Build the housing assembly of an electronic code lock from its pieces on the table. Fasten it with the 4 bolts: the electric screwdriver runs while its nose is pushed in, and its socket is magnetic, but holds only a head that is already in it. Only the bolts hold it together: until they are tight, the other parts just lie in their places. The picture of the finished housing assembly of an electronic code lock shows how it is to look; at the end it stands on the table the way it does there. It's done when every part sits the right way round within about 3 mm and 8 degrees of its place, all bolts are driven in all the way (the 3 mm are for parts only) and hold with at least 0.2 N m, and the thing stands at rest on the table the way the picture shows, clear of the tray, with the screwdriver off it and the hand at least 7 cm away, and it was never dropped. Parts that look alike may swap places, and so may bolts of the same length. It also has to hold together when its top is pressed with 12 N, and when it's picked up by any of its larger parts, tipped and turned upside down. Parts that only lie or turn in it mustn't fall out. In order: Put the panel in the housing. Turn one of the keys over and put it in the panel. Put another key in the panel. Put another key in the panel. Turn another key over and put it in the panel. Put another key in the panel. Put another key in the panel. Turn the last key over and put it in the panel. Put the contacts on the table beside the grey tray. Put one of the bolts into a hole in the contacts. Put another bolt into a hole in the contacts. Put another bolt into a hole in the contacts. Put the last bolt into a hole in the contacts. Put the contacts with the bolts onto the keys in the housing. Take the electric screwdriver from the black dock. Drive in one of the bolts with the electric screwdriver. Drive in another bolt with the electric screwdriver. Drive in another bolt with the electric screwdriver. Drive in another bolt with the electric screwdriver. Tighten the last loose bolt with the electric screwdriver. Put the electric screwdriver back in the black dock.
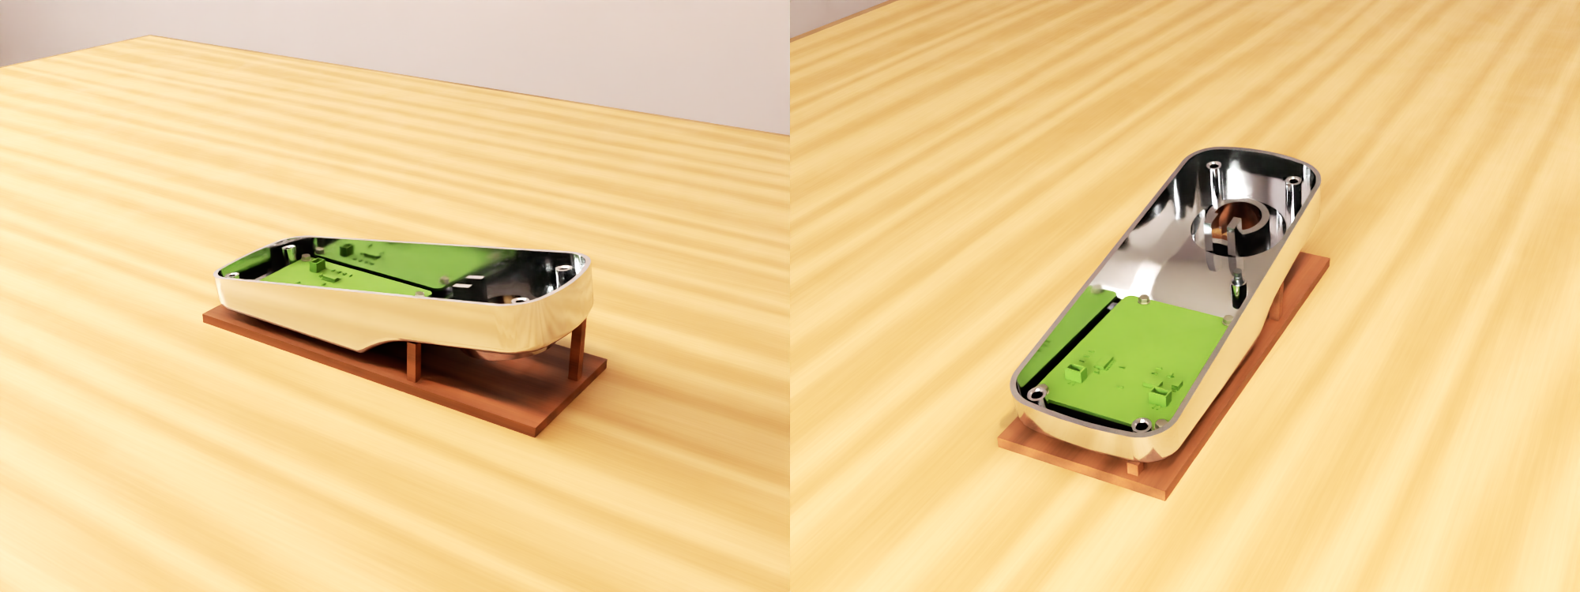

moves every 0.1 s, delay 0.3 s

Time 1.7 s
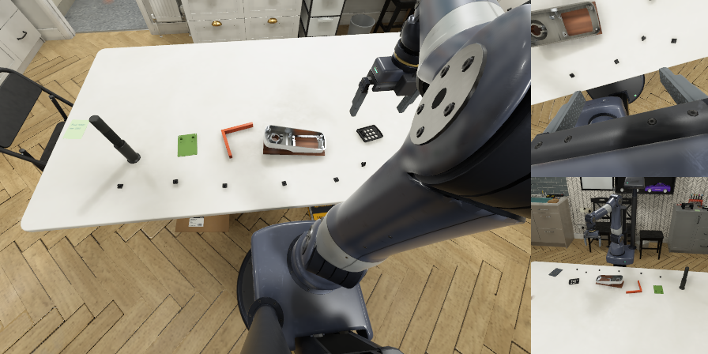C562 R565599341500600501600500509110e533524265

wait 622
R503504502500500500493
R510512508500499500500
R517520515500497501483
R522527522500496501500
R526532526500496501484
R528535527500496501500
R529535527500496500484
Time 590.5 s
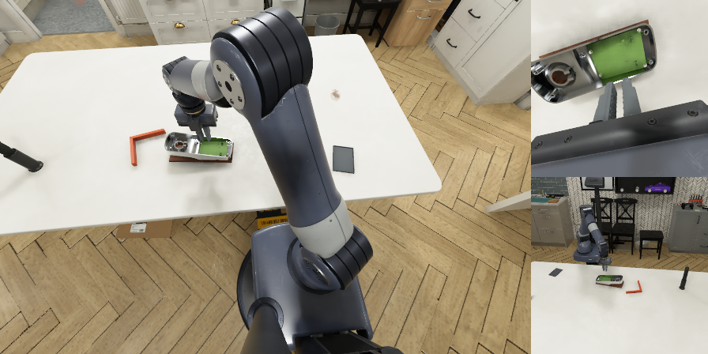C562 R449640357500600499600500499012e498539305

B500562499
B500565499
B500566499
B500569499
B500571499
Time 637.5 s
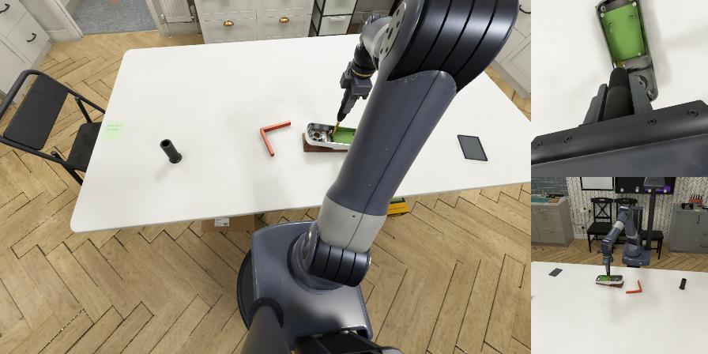C562 R569628383499600500499500400031e550532311

hold
hold
hold
hold
hold
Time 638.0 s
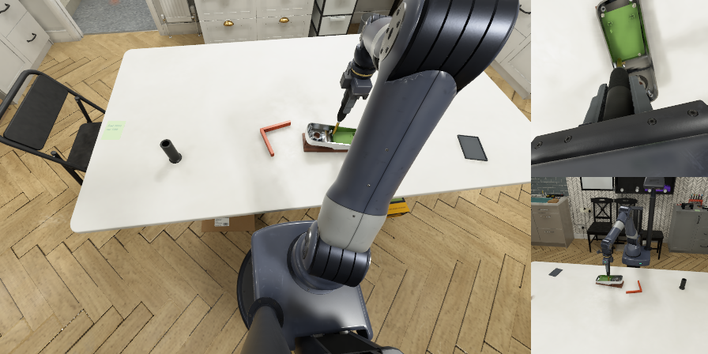C562 R569628383499600500499500400031e550532311

R500501498
R500499498
R500498499
R500498499
R500498499
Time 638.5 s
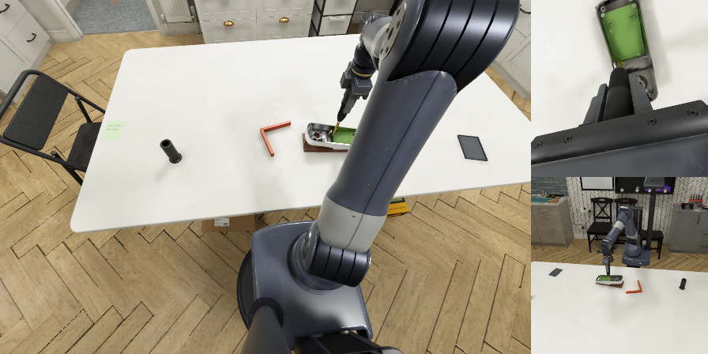C562 R569628383499600500499500400031e550532310

hold
hold
hold
hold
hold
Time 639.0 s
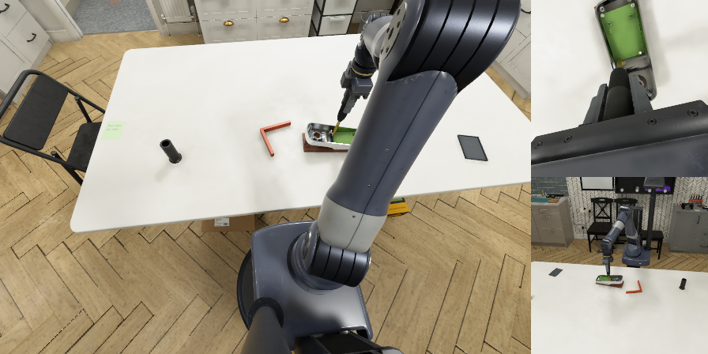C562 R569627383499600500499500400031e550532310

hold
hold
hold
hold
hold
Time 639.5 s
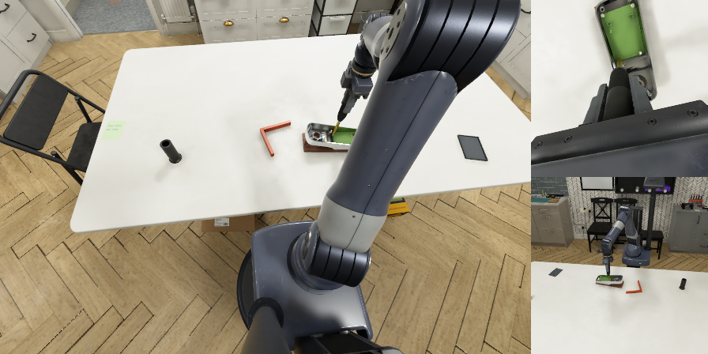C562 R569627383499600500499500400031e550532310

hold
hold
hold
hold
hold
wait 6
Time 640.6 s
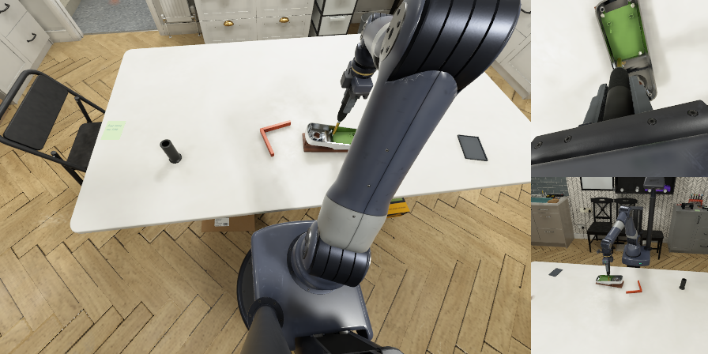C562 R569627383499600500499500400031e550532310

hold
hold
hold
hold
hold
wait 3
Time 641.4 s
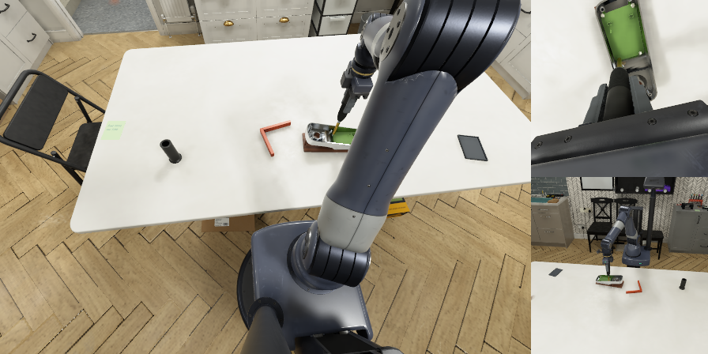C562 R569627383499600500499500400031e550532310

hold
hold
R500499499
R500500499
R500500500
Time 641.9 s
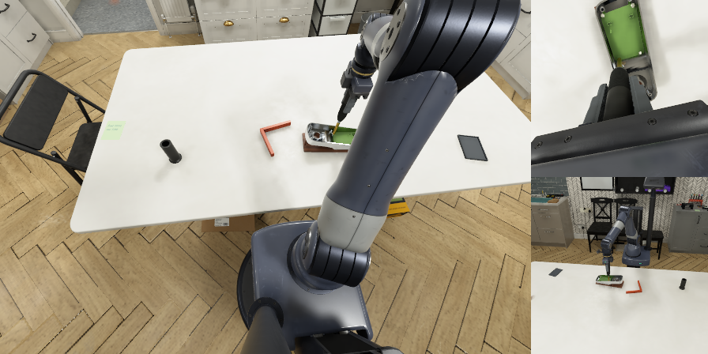C562 R569627383499600500499500400031e550532310

R500501500
hold
hold
hold
hold
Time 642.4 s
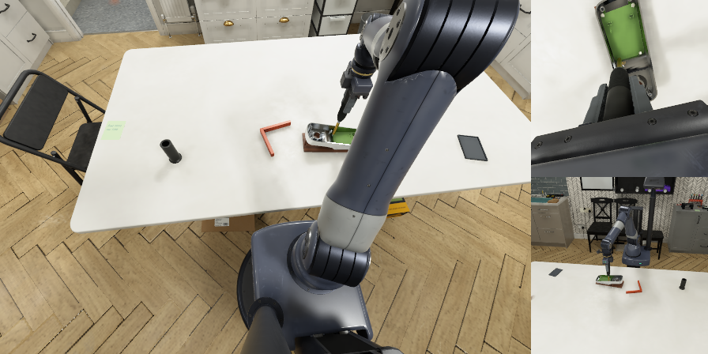C562 R569628383499600500499500400031e550532310

hold
hold
hold
hold
R500501499
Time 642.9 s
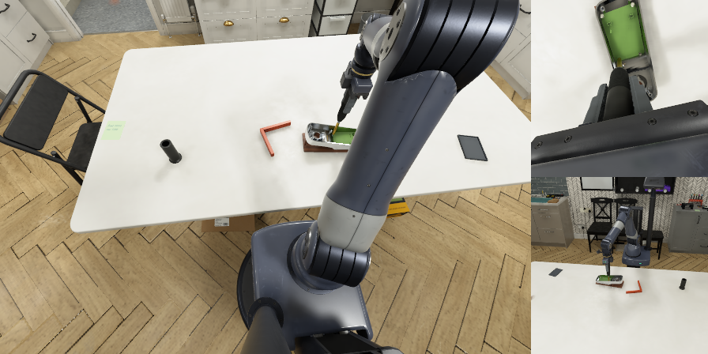C562 R569628383499600500499500400031e550532310

R500502499
R500503499
R500503500
R501503500
hold
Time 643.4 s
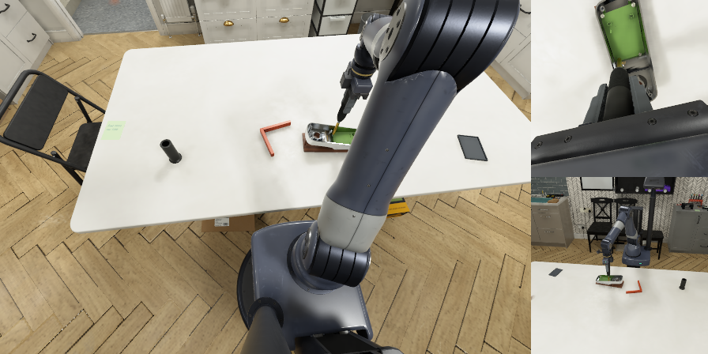C562 R569628383499600500499500400031e550532310

hold
hold
hold
R500502499
hold
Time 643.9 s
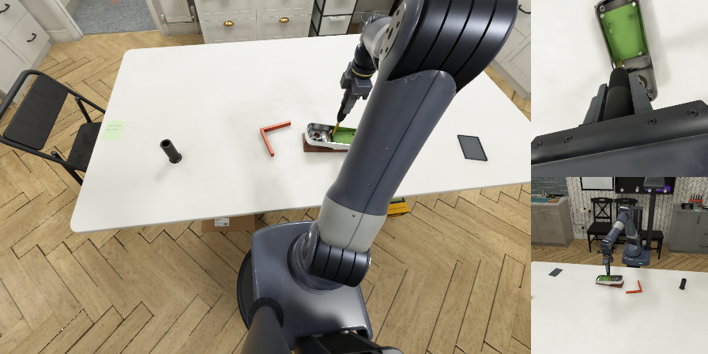C562 R569628383499600500499500400031e550532311

hold
R501503499
hold
hold
hold
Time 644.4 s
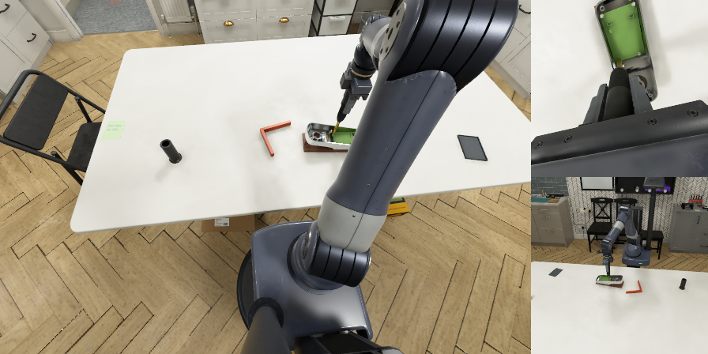C562 R569628383499600500499500400031e550532311

hold
hold
hold
hold
hold
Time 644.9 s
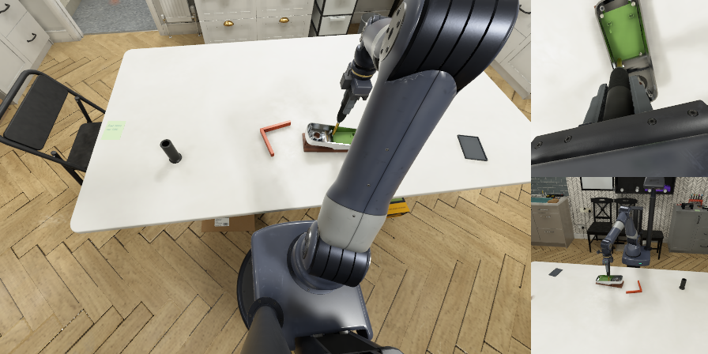C562 R569629383499600500499500400031e550532311

hold
hold
hold
hold
hold
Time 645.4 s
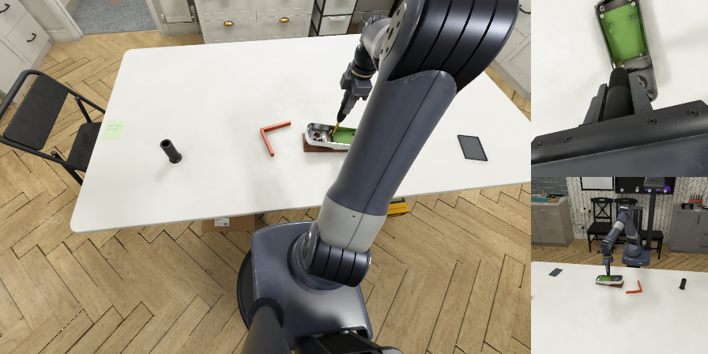C562 R569629383499600500499500400031e550532311

hold
hold
hold
hold
hold
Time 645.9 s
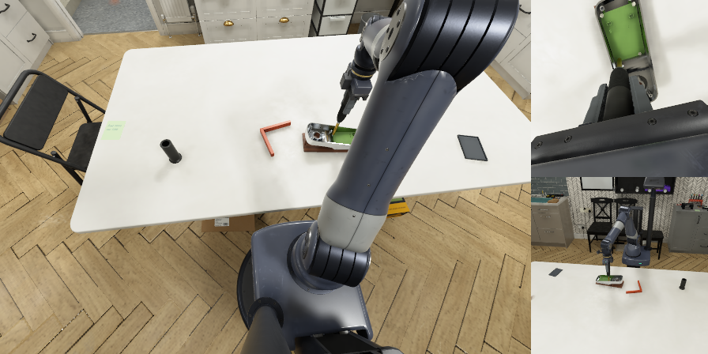C562 R569629383499600500499500400031e550532311

hold
hold
hold
R500499499
R500495499
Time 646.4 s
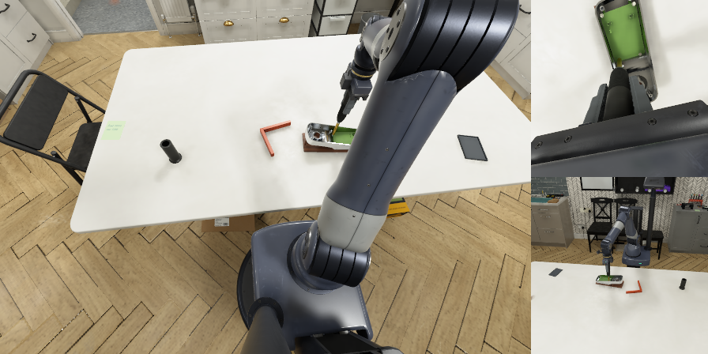C562 R569629383499600500499500400031e550532311

R502488500
R506479500
R518480501
R532488502
R540494503
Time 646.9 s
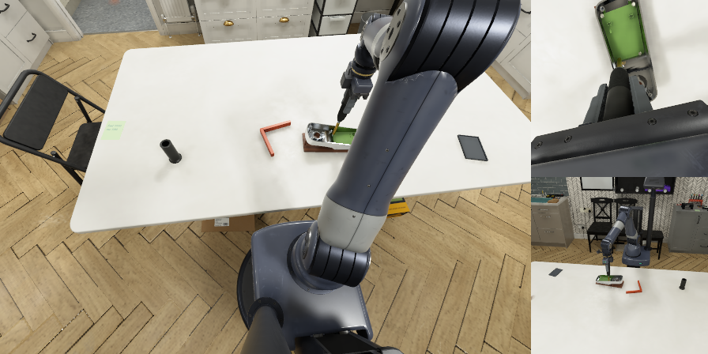C562 R570627383499600500499500400031e550532310

R541494502
R537494501
R529496501
R517498501
R507499500
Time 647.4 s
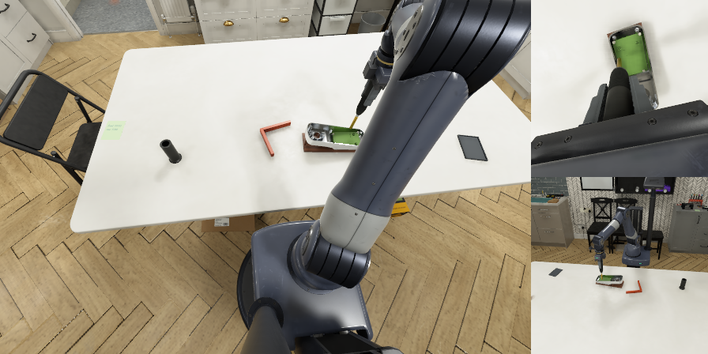C562 R586620384499600500499500400031e556534311

hold
R500498499
hold
hold
hold
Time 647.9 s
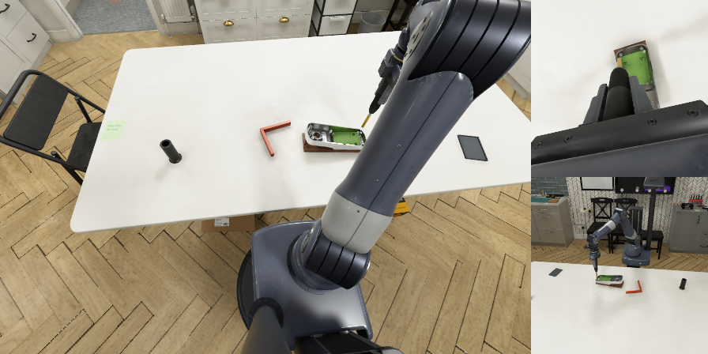C562 R595620385499600500499500400031e560536313

hold
hold
hold
hold
hold
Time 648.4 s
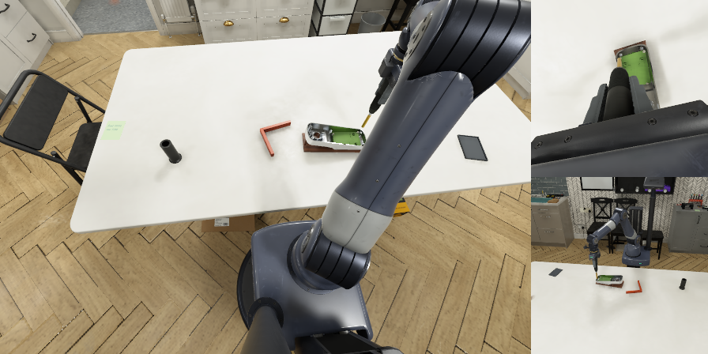C562 R595620385499600500499500400031e560536313

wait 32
R499499499
R497506499
R495514499
R496515499
R498511499
R500506499
R500503499
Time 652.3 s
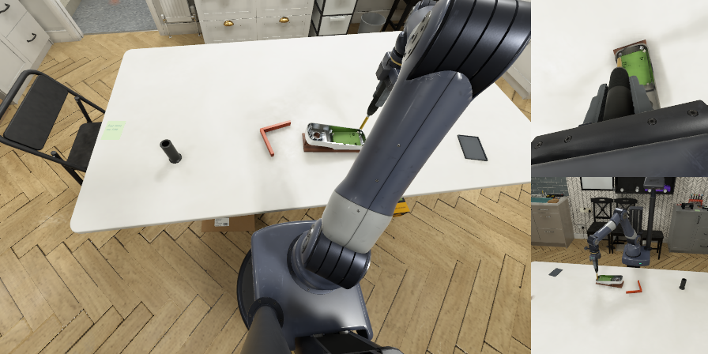C562 R594623385499600500499500400031e560536313

hold
hold
R500499499
R500500499
hold
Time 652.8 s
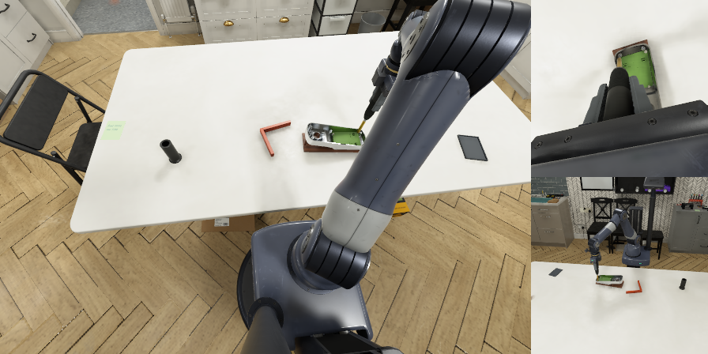C562 R593627385499600500499500400031e560537314

R499500499
hold
R499501499
hold
hold
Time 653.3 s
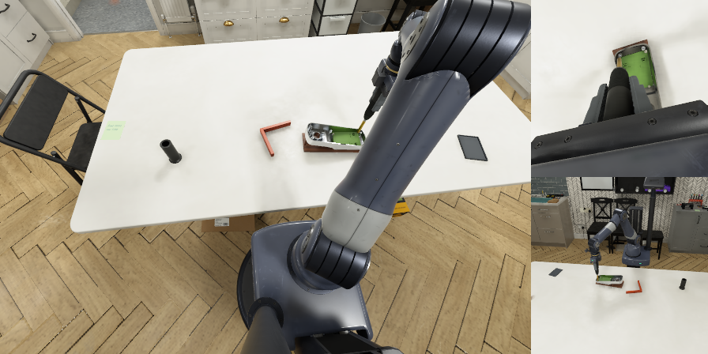C562 R593627385499600500499500400031e560537314

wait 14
R500502499
R500503499
R500504499
R500504499
R500504499
hold
hold
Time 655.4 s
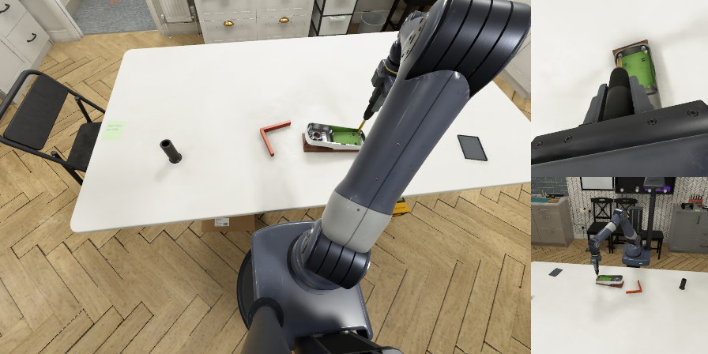C562 R593628385500600500499500400031e560537315

hold
hold
R500503500
hold
hold
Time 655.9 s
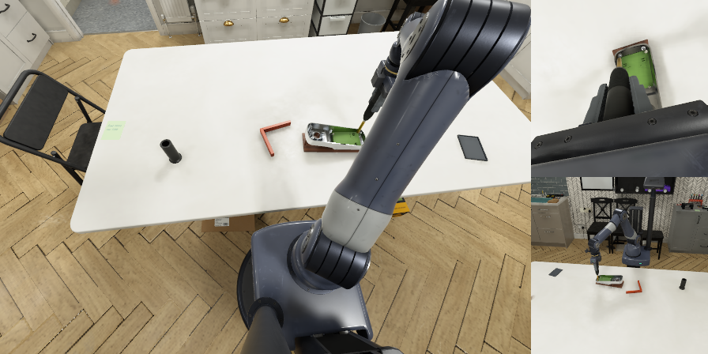C562 R593628385499600500499500400031e560537315

hold
hold
hold
R499503500
hold
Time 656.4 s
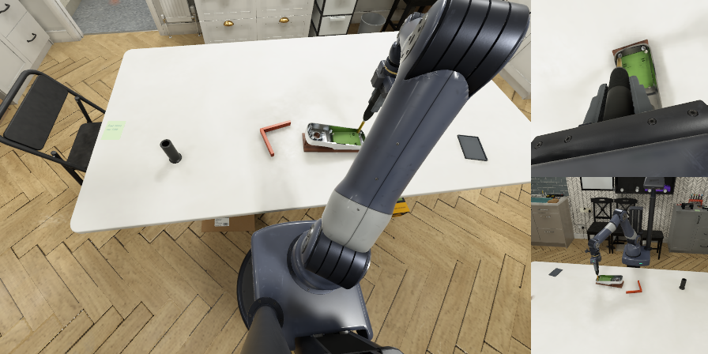C562 R593628385499600500499500400031e560537315

hold
R500502499
hold
hold
R500503500
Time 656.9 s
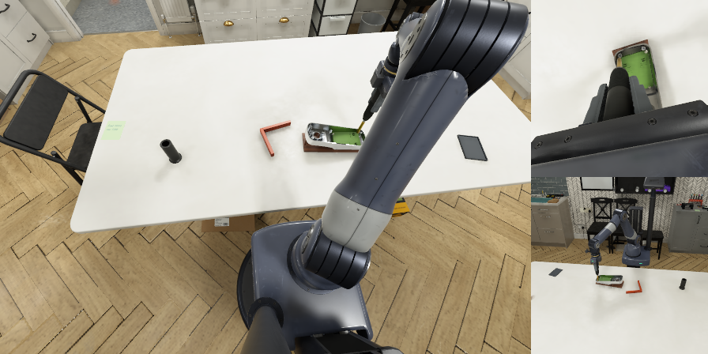C562 R593628385500600499499499400031e560537315

hold
hold
R500503499
hold
hold
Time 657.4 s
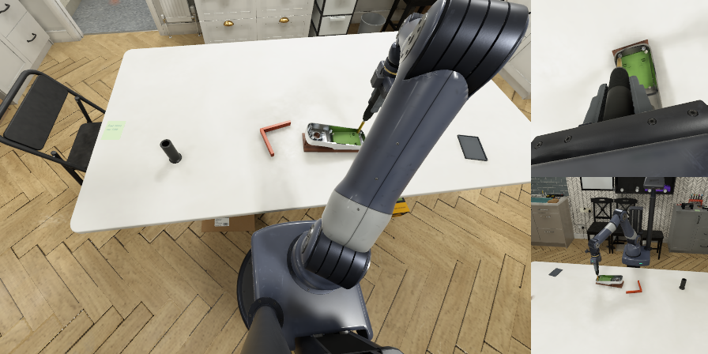C562 R593629385499600499499499400031e560537315

hold
hold
hold
hold
hold
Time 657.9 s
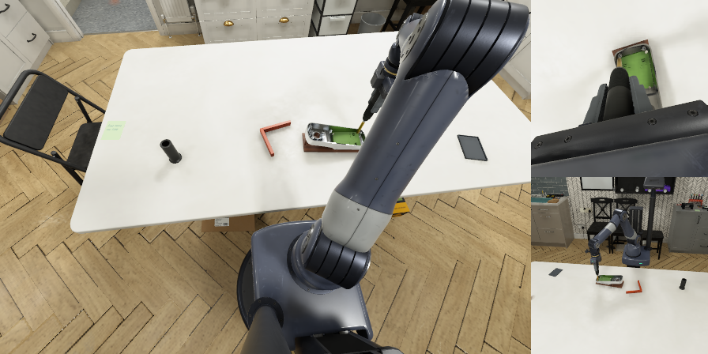C562 R593629385499600500499500400031e560537315

R500503499
hold
hold
R500503499
hold
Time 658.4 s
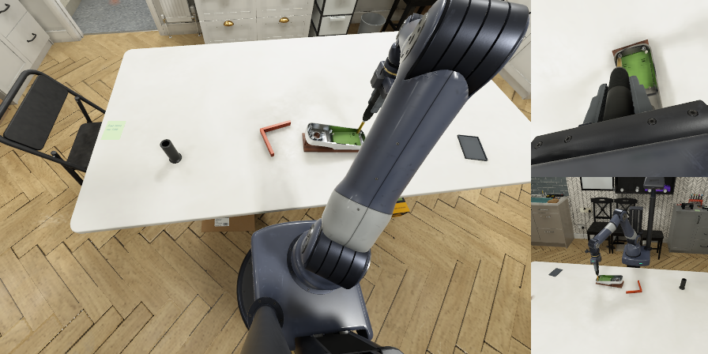C562 R593629385499600500499500400031e560537315

hold
hold
hold
hold
hold
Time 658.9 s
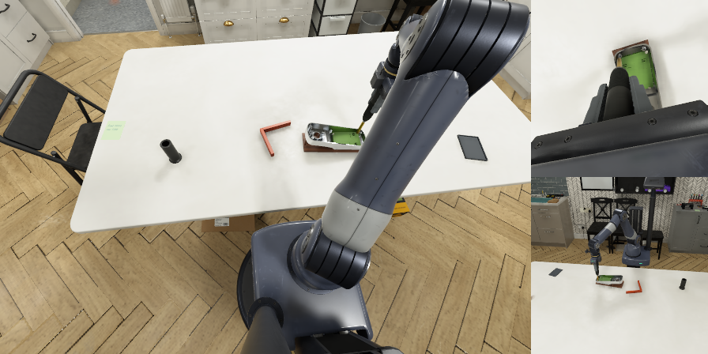C562 R593629385499600500500500400031e560537315

hold
hold
hold
hold
hold
